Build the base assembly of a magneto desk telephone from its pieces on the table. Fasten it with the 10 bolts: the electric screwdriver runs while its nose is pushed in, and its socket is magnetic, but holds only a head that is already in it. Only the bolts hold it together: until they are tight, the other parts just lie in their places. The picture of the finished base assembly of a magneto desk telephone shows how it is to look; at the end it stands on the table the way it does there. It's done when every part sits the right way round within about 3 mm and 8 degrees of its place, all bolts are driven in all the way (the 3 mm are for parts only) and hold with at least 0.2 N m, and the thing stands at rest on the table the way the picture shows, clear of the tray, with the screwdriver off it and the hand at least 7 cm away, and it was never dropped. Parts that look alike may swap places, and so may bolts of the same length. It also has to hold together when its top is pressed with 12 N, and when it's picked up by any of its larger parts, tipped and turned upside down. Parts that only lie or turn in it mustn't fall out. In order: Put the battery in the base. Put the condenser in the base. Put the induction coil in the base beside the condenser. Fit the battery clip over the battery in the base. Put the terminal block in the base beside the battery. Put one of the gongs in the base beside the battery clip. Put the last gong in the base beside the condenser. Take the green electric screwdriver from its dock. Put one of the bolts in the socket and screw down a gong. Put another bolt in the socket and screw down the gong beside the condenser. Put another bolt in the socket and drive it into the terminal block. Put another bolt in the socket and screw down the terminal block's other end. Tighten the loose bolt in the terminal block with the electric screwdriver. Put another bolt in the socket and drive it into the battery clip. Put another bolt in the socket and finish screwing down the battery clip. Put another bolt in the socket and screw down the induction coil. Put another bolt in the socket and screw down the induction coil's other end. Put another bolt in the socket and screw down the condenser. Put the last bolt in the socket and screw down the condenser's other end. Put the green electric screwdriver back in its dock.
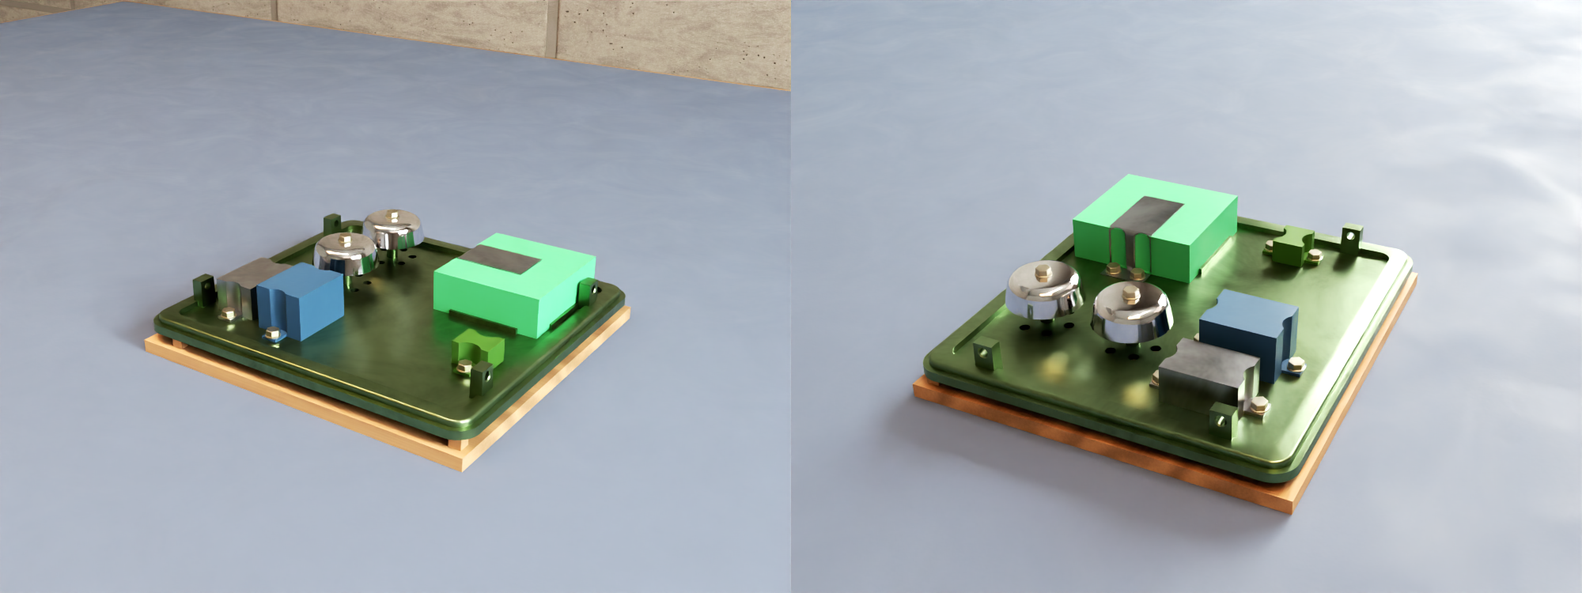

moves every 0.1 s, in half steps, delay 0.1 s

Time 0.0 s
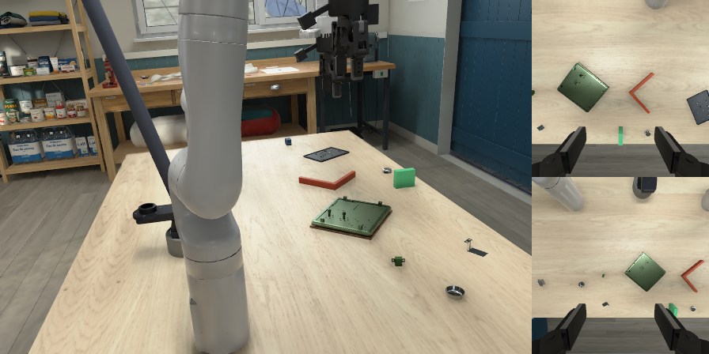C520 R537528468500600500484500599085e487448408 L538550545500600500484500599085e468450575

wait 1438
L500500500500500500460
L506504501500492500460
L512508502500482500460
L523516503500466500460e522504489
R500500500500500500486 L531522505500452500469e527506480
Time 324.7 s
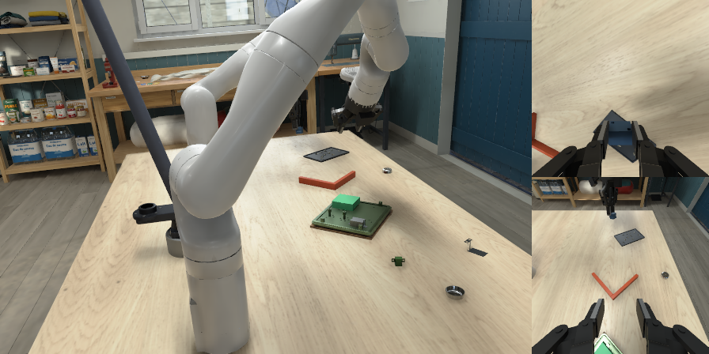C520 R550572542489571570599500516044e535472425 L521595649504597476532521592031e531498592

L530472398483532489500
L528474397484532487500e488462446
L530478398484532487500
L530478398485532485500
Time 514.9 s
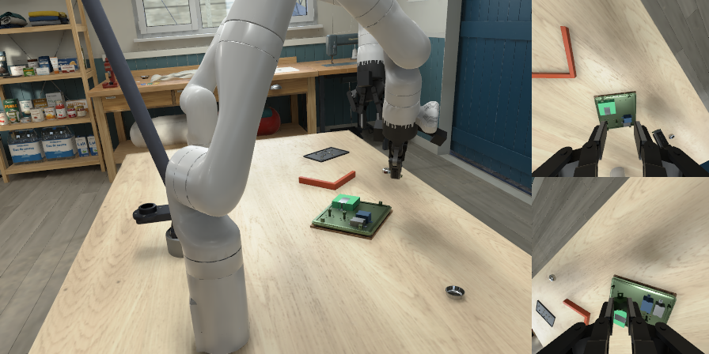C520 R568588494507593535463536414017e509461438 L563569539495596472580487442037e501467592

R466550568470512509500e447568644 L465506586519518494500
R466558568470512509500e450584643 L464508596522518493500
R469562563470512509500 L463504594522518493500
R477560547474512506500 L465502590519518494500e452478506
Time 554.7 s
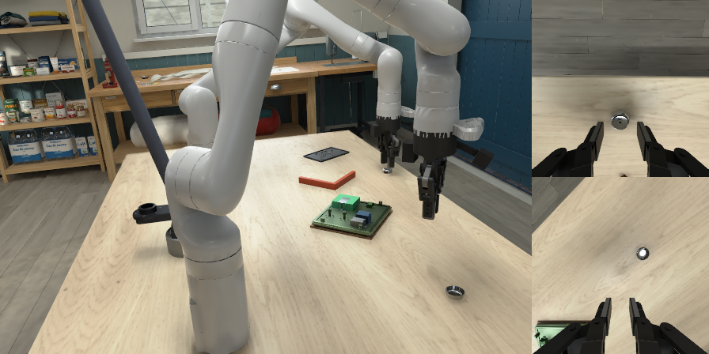C520 R570589440500600500447500415025e506462443 L589616587500600500516500401045e524498609

L500518500
L500518500
L500516500
L500510500
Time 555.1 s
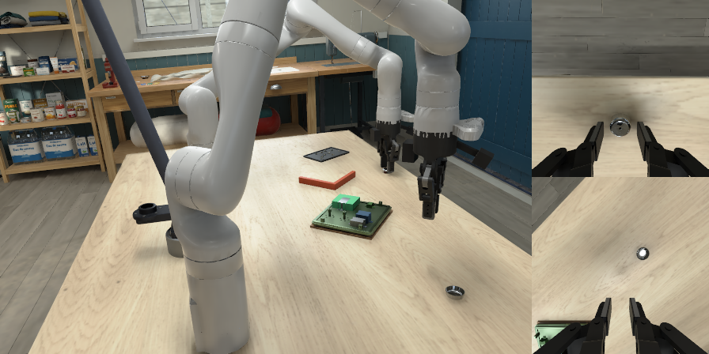C520 R570589440500600500447500415025e506462443 L589619587500600500516500401045e524499609

L500504500
hold
L500500500498500499478
hold
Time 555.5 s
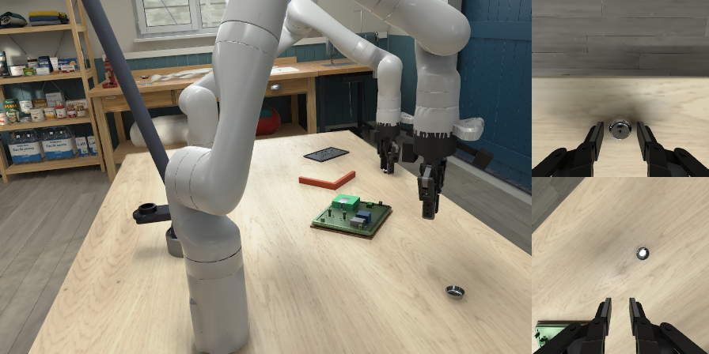C520 R570589440500600500447500415025e506462443 L589620587500600500516500401045e525500609

hold
hold
hold
hold
L500500500500500500490
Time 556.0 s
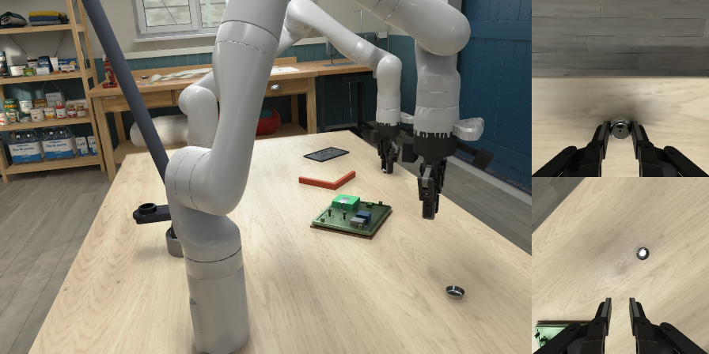C520 R570589440500600500447500415025e506462443 L589620587500600499516499401031e525500610

hold
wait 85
L502498501
L500492500
L497480496
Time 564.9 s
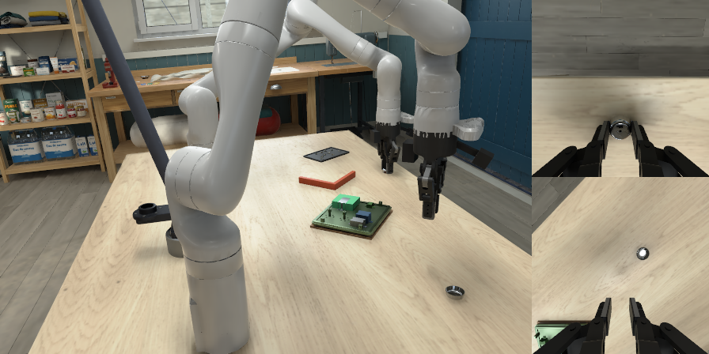C520 R570589440500600500447500415025e506462443 L589620587500600499516499401030e525500610

L494470490e490482497
L486460479502502501500
L474454468
L465448447500504500500
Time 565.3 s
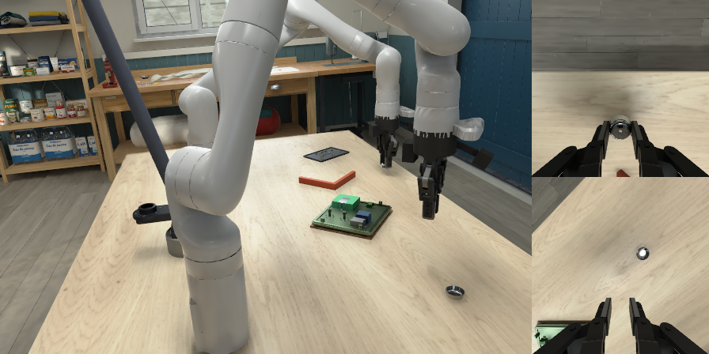C520 R570589440500600500447500415025e506462443 L587613584500600500516500401030e523496609

L452454433500506500500
L448462424500506500500e477454472
L448468420499504502500
L446476419499504502500
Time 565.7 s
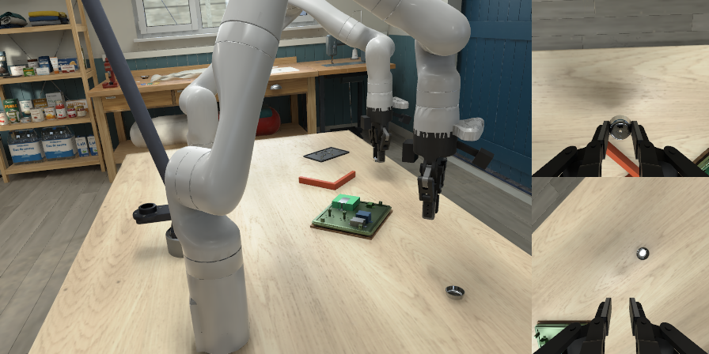C520 R570589440500600500447500415025e506462443 L577604570501600500512500401030e517485603

L446480419499506502500
L443484420499506502500
L443486420500506500500
L441488416500506500500e489476458
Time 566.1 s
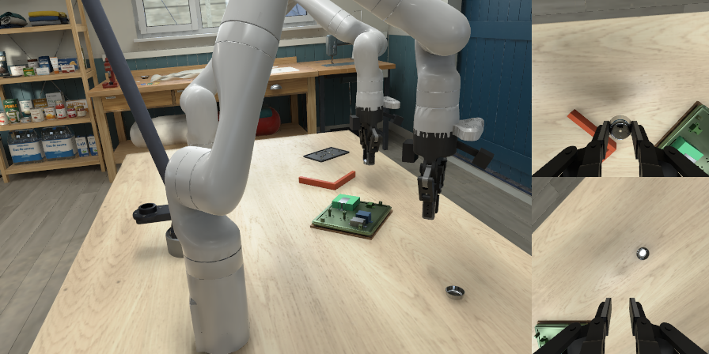C520 R570589440500600500447500415025e506462443 L565600553500600500509500400030e513478595

L441490416499506502500
L442494417499504502500
L443496412499504502500
L440498413500506500500
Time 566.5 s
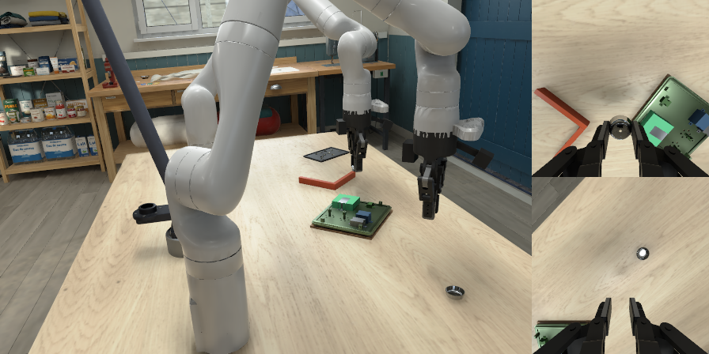C520 R570589440500600500447500415025e506462443 L553598535499600499505499400030e511473585

L441498416500506500500e499490447
L441506416499506502500
L441514416499506502500
L445526425500506500500
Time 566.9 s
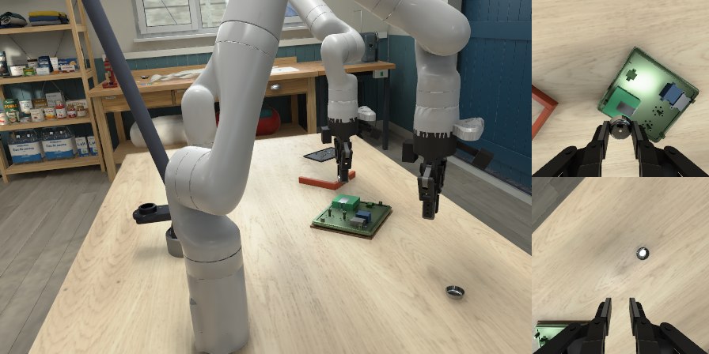C520 R570589440500600500447500415025e506462443 L540599517499600500501500400030e511470573

L455534435
L468534453500504500500
L479530468
L491522484
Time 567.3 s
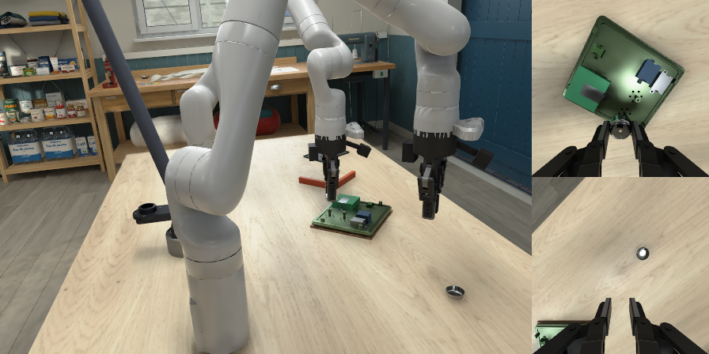C520 R570589440500600500447500415025e506462443 L531606504499600500497500400030e514472561

L497516494
hold
hold
hold
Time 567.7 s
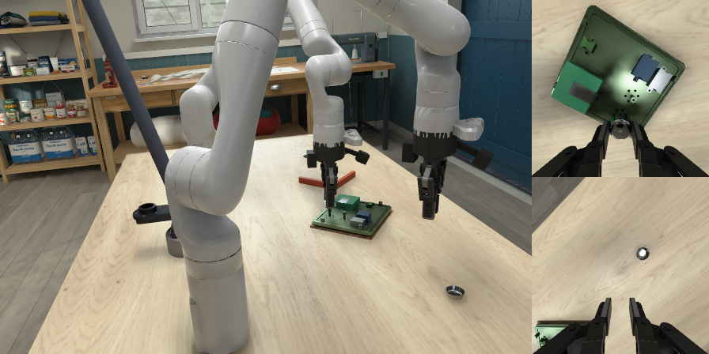C520 R570589440500600500447500415025e506462443 L530608503499600500497500400030e515474558

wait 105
L500502500
L500506500
L498514499498500499500e510508503
L497518501
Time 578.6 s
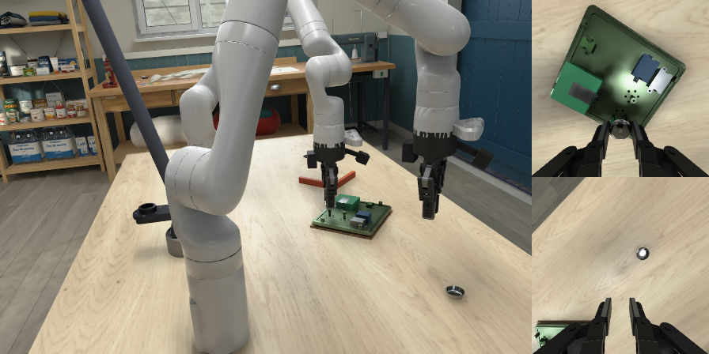C520 R570589440500600500447500415025e506462443 L530609503499600500497500400030e515474557

L498518504
L499514502
L497512501
L500510500
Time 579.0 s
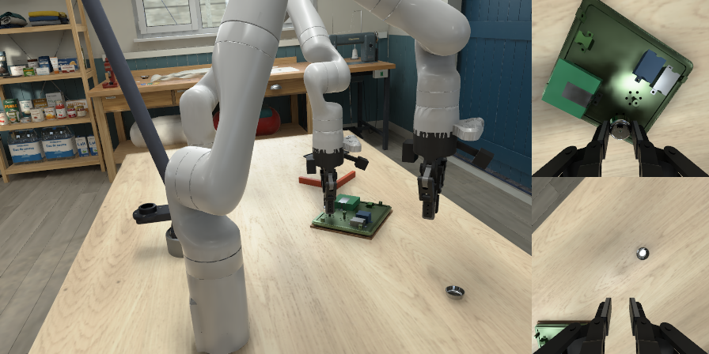C520 R570589440500600500447500415025e506462443 L530613503499600499497499400030e517476557

hold
L500504500498500499500
L500502500
hold
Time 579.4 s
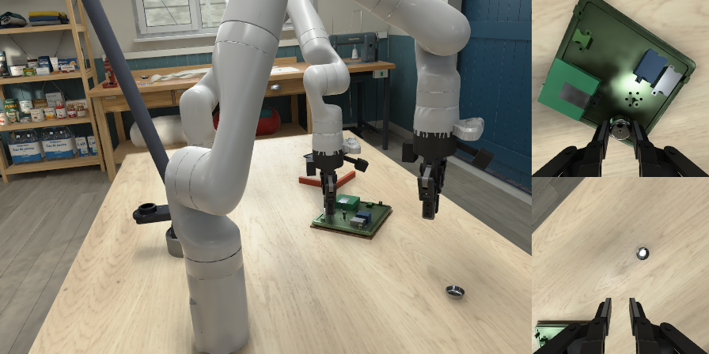C520 R570589440500600500447500415025e506462443 L530614503500600498497498400030e518476557

hold
hold
hold
hold
hold
hold
hold
hold
hold
hold
hold
hold
hold
hold
hold
hold
hold
hold
hold
hold
hold
hold
hold
hold
hold
hold
hold
hold
hold
hold
hold
hold
hold
hold
hold
hold
hold
hold
hold
hold
hold
hold
hold
hold
hold
hold
hold
hold
hold
hold
hold
hold
hold
hold
hold
hold
hold
hold
hold
hold
hold
hold
hold
hold
hold
hold
hold
hold
hold
hold
hold
hold
hold
hold
hold
hold
hold
hold
hold
hold
hold
hold
hold
hold
hold
hold
hold
hold
hold
hold
hold
hold
hold
hold
hold
hold
hold
hold
hold
L502502501
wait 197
L500502500500500500515
L500502500500500500509
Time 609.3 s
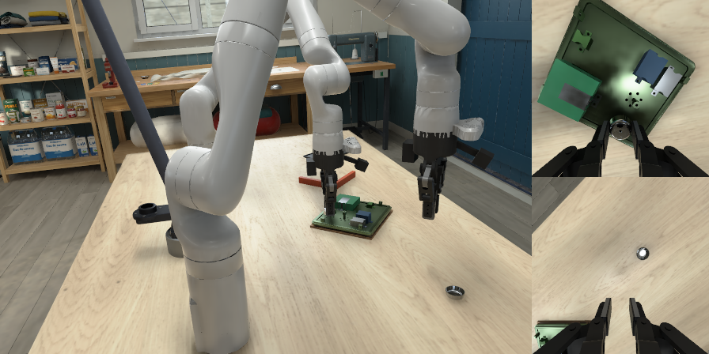C520 R570589440500600500447500415025e506462443 L530614503500600498497498400030e518476557

hold
hold
R500500500500500500521
R502504496500496500500 L500498500
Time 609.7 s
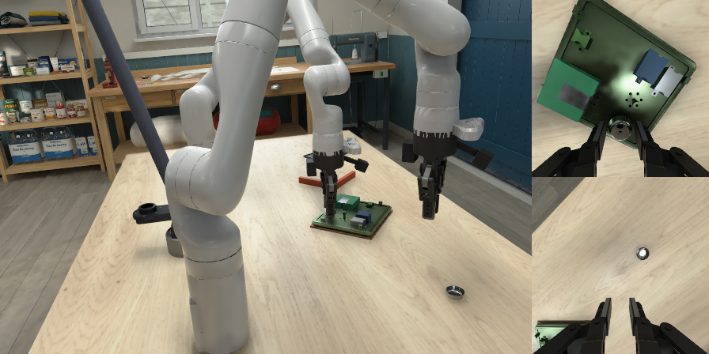C520 R570589440500600500447500415025e506462443 L530614503500600498497498400040e518476557

R504510488500490500500 L502494501
R507520474500480500500 L502484501500502500500
R512532461500468500500 L502474501498504499500
R514548449500456500500e553508460 L504464502492510498500
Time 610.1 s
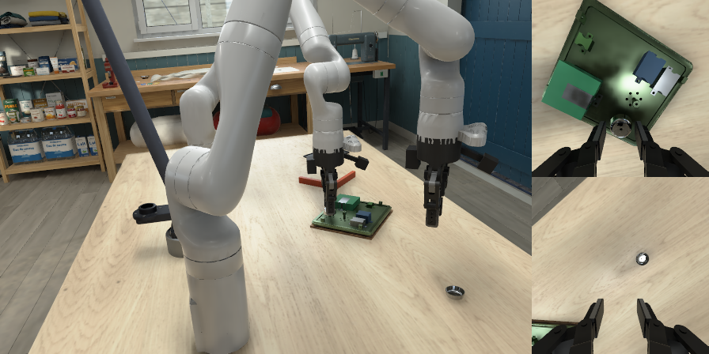C520 R571592437500600500457500410046e509462442 L530612503500600498496498400040e517476557

R514560440502448501500e566506433 L509454505484516496506
R516562441502448501500e567508422 L517450507478522495500
R514558449501450498500e562512427 L523448508474526493500e485496608
R509554462501458498500e552514442 L527450510472530492500
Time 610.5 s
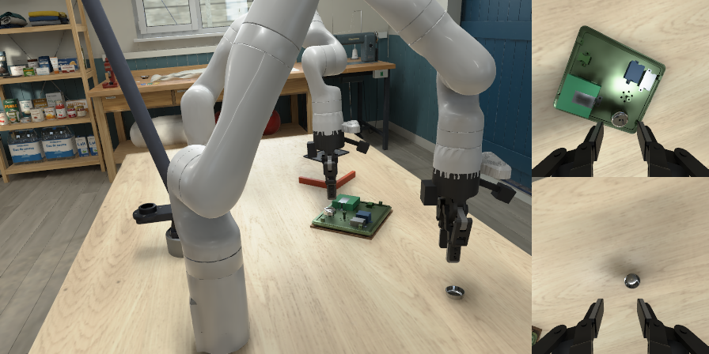C520 R575606424499600500497500400046e525465427 L533601505503599484480485403045e512471575

R505546473501468498500 L529450509470532488500
R506536485501478498500 L535452507469532486500
R502524492500488500500 L537452506467532485500
R501512498500494500500 L539452503468532483500e504562623
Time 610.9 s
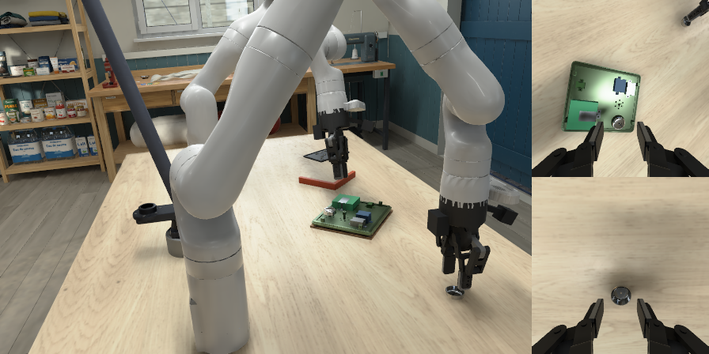C520 R576613420500600500515500401046e531468422 L539591506506593465459470414046e509473593

R500506500 L541452499469532481500
L541452495468530478500
L541452490468528476500
R500498500 L538452484469528474500
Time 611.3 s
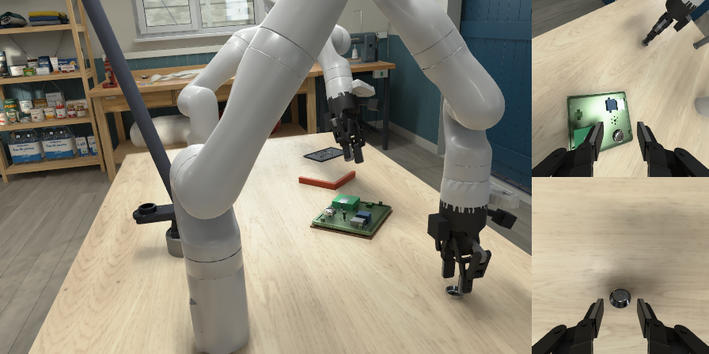C520 R576615420500600500516500401046e532469422 L547581506509582444436461433046e510487616

L535452478469526472500
L533454472470524470500
L531454467471524469500
L524456463471522469500
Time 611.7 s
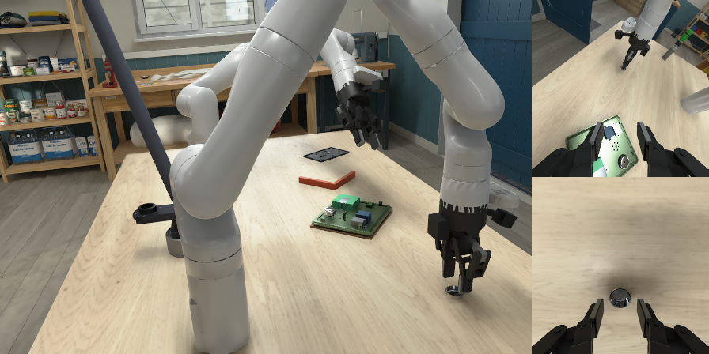C520 R576614420500600500516500401046e532469422 L554571501512566426417465455046e512504630

L519458460471520466500
L513462455471518466500e527598517
L509464453472516464500
L505468453473514465500
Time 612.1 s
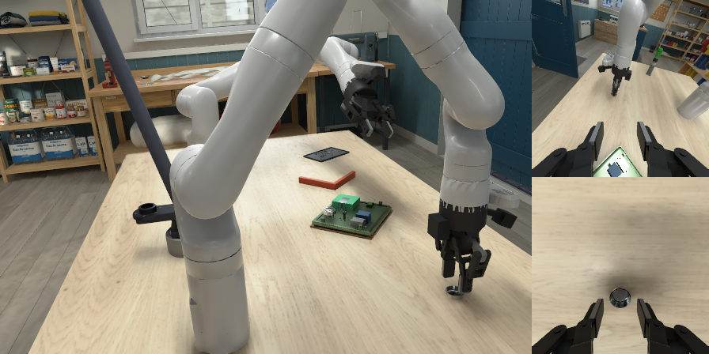C520 R576614420500600500516500401046e532469422 L558562492514546412405480475046e518524635

L504472459476512469500
L502478467481508476500
L504486480486504483500
L500492487491502491500
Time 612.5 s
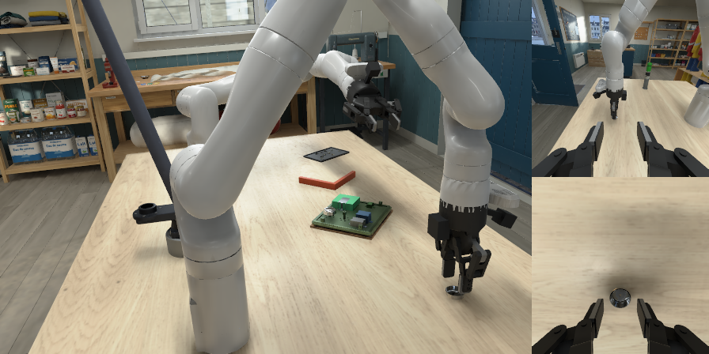C520 R576614420500600500516500401046e532469422 L559556483515528405401498484046e523541634

hold
hold
L500502500500500500500
L500500500
hold
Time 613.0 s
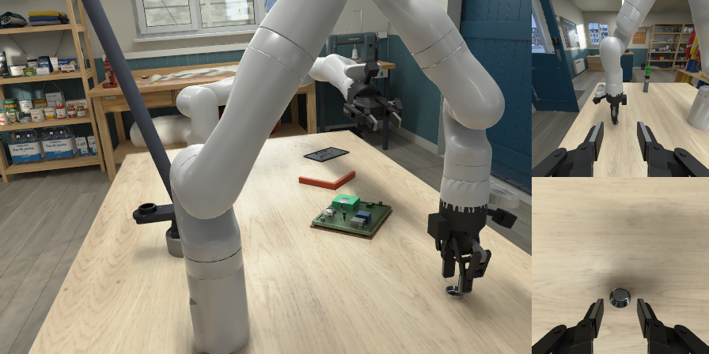C520 R576614420500600500516500401046e532469422 L559556483515526405401500484046e524543634

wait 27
R500502500
R500506500
R499512502500502500500
R500514500
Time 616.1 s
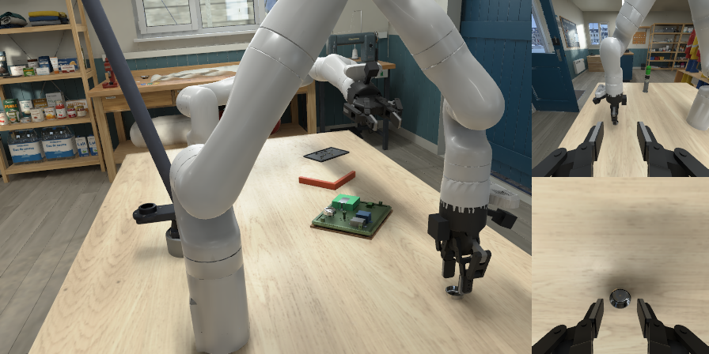C520 R576615420500600500516500401046e532469422 L559556483515526405401500484046e524543634

R500516500
R500516500
R499514502
R500508500500502500500
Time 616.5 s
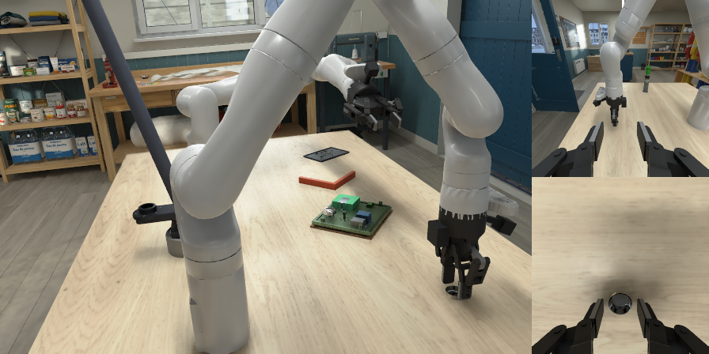C520 R576619420500600500515500401046e535471422 L559556483515526405401500484046e524543634

hold
hold
R500500500500500500478
hold
hold
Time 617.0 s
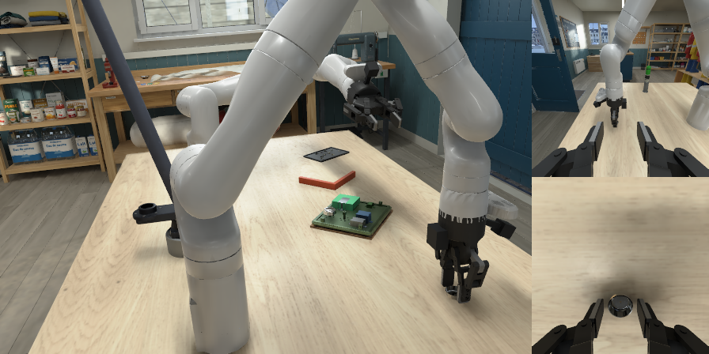C520 R576619420500600500514500401046e536472422 L559556483515526405401500484046e524543634

hold
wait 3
R500500500500500500490
hold
hold
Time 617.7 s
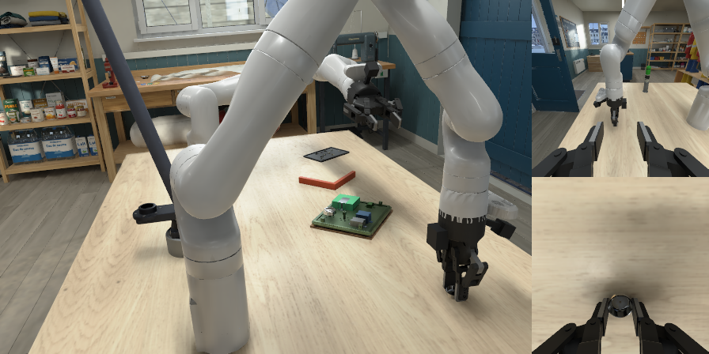C520 R576619420500600500514500401031e536472422 L559556483515526405401500484046e524543634

hold
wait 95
R500498500 L500502496
R500494500 L501504489
R500486500504500500500 L504504475503500499500
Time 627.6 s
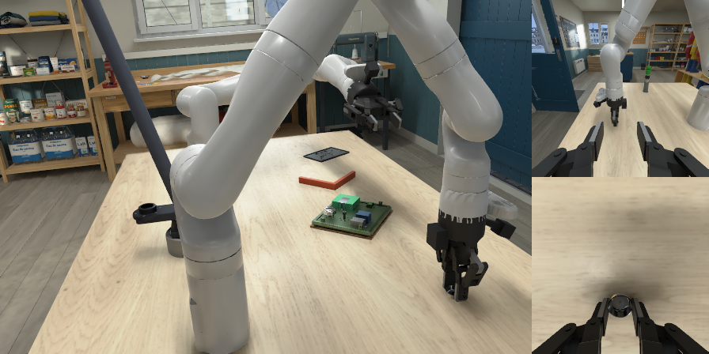C520 R576619420500600500514500401031e535471422 L559556482515526405401500484046e524542633

R499476502509500500500 L508506464504500500500
R498468504515500501500 L507508458
R499460506522500505500 L506512463504500500500
R499454511528500506500 L504508471
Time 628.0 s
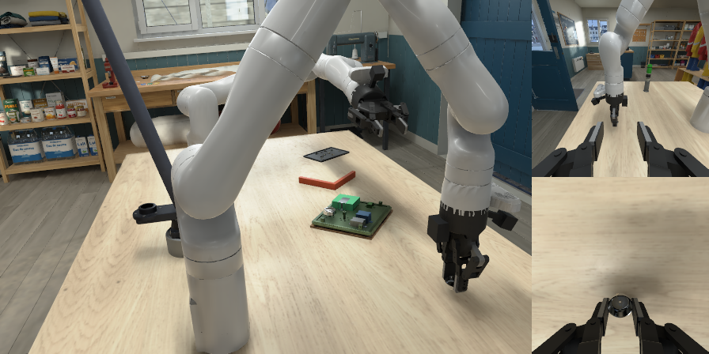C520 R575612420499600510515510402031e532467414 L561558474515529405401500485046e529536626

R496452516536500506500 L501504480
R493456521540500506500 L502504492
R495456522540500506500
R493456526539500507500
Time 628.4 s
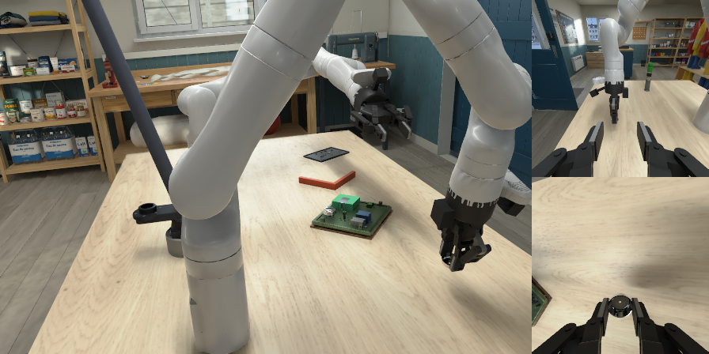C520 R574603424495594534514535407031e530465397 L561559471515530406401500485046e530533623

R492458528541500508500 L500498500
R491460529542500507500
R488458530542500507500
R487458532540500506500
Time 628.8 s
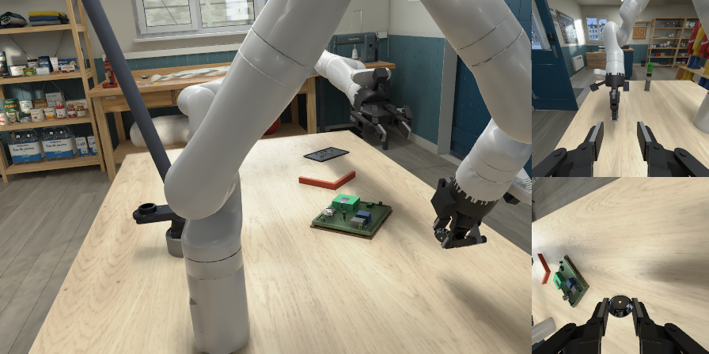C520 R572594431491580559512560421031e531467384 L561559471515530406401500485046e530533623

R492460532540500506500
R491462534542500507500
R491460534541500508500
R488462535541500508500
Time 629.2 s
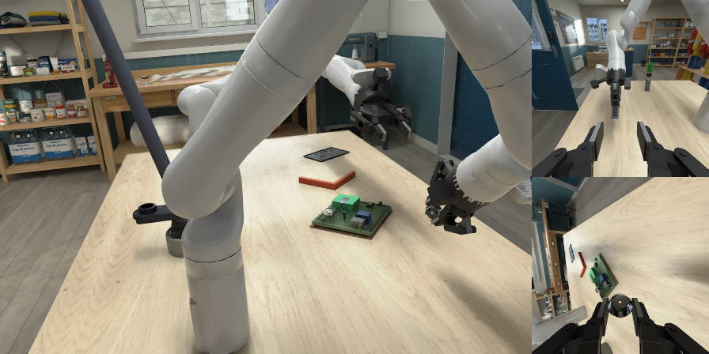C520 R570586437488563577510577437031e533471376 L561559471515530406401500485046e530533623

R489462537540500506500
R487464536540500506500
R487464536539500507500
R488464535539500507500
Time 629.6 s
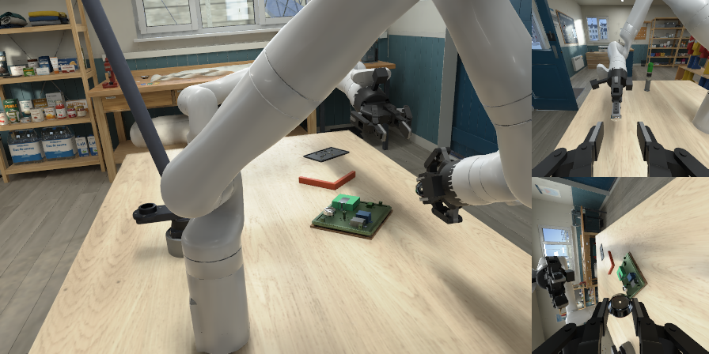C520 R567577445485536592505593464031e539481364 L561559471515530406401500485046e530533623

R490464535540500506500
R488466535540500506500
R487466536540500506500
R487466536539500507500
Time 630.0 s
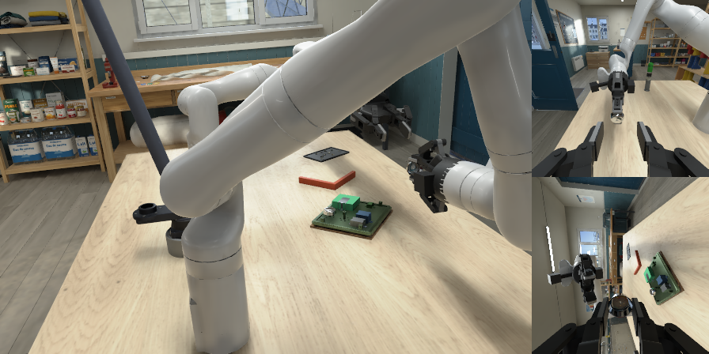C520 R565569453484508598502600492031e545493356 L561559471515530406401500485046e530533623

R490468535539500507500
R491472534537500506500e539574487
R491474529531500505500
R492480523525500504500
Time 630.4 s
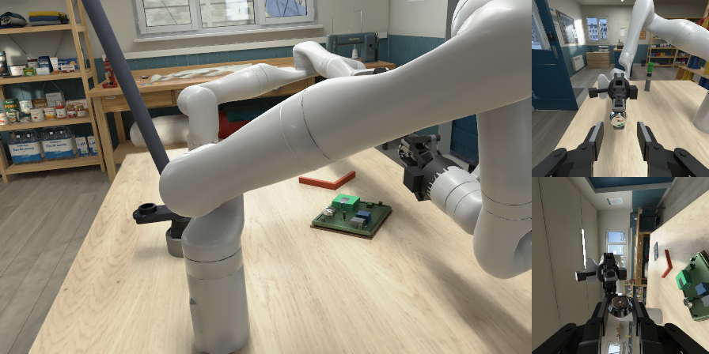C520 R563563459484482597497598518031e553508353 L561559471515530406401500485046e530533623

R496488516517500502500
R498494508511500501500
hold
hold
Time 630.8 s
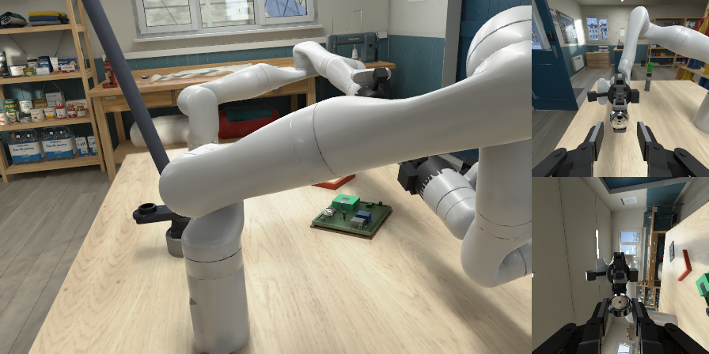C520 R563561462484474595496596526031e556514352 L561559471515530406401500485046e530533623

hold
hold
R499500502
hold
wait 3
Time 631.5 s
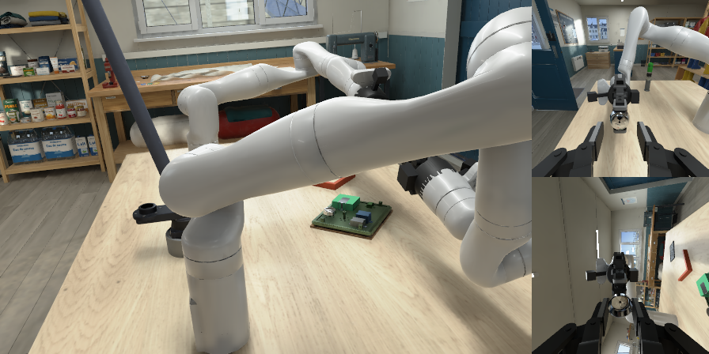C520 R562561462484474595496597526031e556514352 L561559471515529406401500485046e530533623

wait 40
L501500498
L500502496
L501504494
L501504489498500499500
L503504486
